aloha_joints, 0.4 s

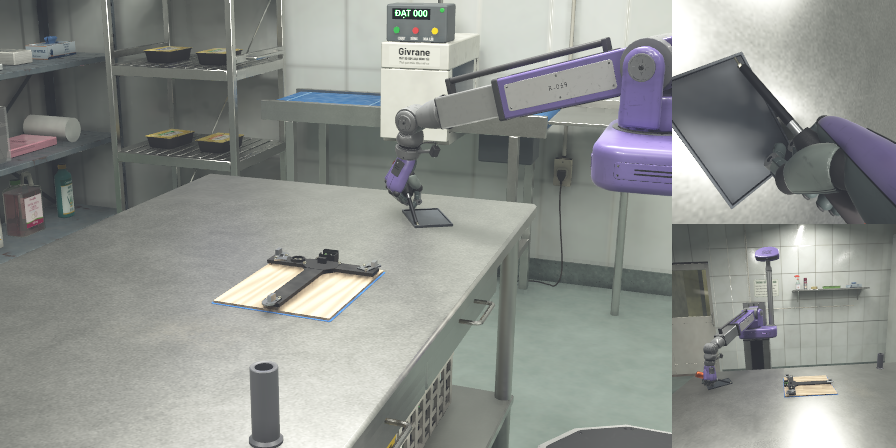R joints 17 74 146 -6 -62 -65, 630 -219 23, -26 -58 -78, 60 53 -60, 0, tips 36 65 102, 19 31 73, 5 29 74, -8 26 70, -21 27 69. Torso joints 684. Base. Camera -76 1996 652, 37 -88 -28, -92 -38 -1
[0.290, 1.284, 0.146, -0.101, -1.089, -1.131, 0.00, 0.036, 0.065, 0.102, 0.019, 0.031, 0.073, 0.005, 0.029, 0.074, -0.008, 0.026, 0.070, -0.021, 0.027, 0.069, 0.684, 0.000, 0.000, 0.000]

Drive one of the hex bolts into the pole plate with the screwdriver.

[0.244, 1.288, 0.163, -0.266, -1.217, -0.950, 0.00, 0.034, 0.069, 0.100, 0.019, 0.030, 0.070, 0.005, 0.029, 0.074, -0.008, 0.029, 0.053, -0.017, 0.027, 0.053, 0.684, 0.000, 0.000, 0.000]
